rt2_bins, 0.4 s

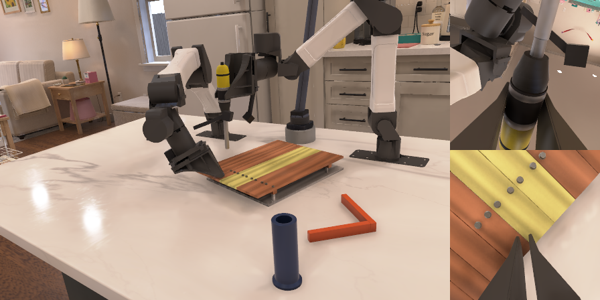R 447 13 54, -13 42 -90, 76 63 18, 9. L 378 -10 231, 99 -10 2, 10 99 -4, 31. Camera 1110 585 411, -73 -60 -32, -61 79 -10

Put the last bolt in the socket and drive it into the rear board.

0 128 128 128 128 128 128 223 131 190 138 126 128 151 165
